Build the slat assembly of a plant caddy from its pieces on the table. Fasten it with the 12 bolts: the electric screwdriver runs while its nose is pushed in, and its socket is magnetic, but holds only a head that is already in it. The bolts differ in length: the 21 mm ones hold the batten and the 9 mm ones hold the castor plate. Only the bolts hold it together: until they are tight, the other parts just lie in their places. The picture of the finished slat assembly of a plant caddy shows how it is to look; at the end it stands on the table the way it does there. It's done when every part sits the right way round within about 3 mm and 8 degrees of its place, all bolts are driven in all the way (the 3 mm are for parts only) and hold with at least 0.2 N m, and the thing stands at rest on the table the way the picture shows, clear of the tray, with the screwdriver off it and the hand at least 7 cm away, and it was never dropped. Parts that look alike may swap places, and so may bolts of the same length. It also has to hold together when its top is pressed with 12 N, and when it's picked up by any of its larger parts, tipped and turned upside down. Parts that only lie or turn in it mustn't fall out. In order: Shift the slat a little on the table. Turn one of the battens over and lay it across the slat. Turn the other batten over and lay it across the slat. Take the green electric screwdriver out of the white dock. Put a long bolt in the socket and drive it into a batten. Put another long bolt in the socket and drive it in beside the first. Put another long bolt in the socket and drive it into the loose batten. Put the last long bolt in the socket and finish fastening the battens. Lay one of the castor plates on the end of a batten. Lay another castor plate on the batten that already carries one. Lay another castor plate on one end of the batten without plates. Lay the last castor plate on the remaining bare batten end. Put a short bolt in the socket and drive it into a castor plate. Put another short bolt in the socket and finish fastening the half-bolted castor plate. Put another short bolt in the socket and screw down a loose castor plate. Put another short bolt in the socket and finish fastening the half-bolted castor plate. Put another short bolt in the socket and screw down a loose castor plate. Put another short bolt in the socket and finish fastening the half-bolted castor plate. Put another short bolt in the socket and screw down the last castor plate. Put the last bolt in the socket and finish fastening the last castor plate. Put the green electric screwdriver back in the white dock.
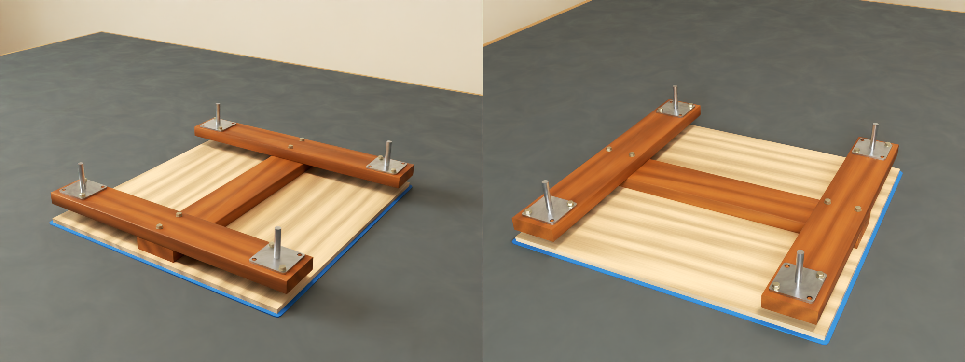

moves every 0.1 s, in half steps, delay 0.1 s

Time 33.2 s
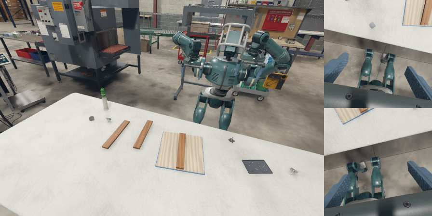C534 R556607513499600500406499534110e536555585 L630585470500600500406500534110e692565493

R500474500e476444494 L498472500e514456473
R500488500e478458496 L498486498e512470475
Re482474496 Le510484481
hold
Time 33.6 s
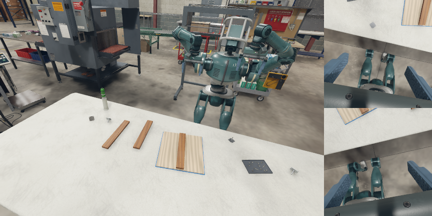C534 R556602513499600500406499534110e534548584 L630580470500600500406500534110e694559490

hold
hold
hold
hold
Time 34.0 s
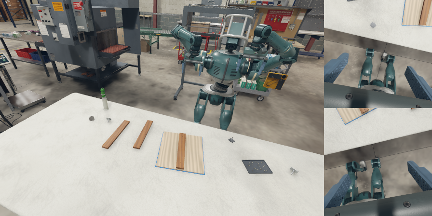C534 R556603513499600500406499534110e533548584 L630580470500600501406500534110e694559490

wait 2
R502498500498502496500
R506498499495506492500
R508498497491510485500
R512498495490512481500e490508521
